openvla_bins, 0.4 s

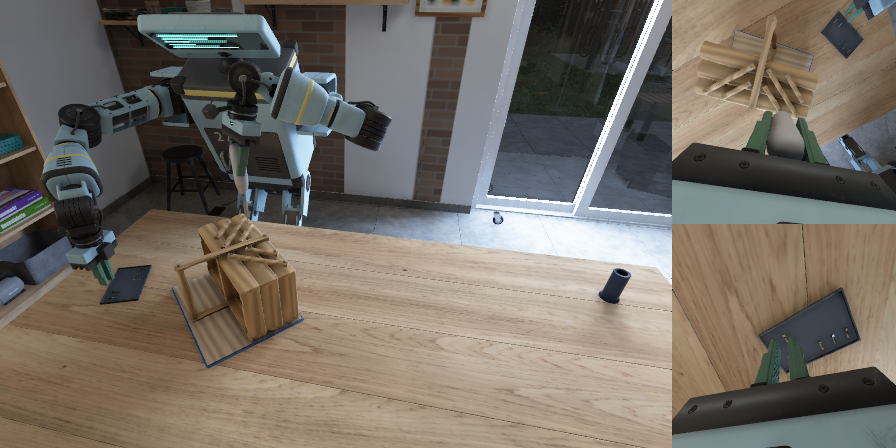R -620 146 979, 0 84 54, 14 -53 83, 13. L -240 -136 883, -20 90 40, -61 -43 67, 33. Base. Camera 1468, 0 -84 -54

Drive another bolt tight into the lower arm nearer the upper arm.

127 136 132 128 90 104 29 128 128 128 128 128 128 0 128 128 128
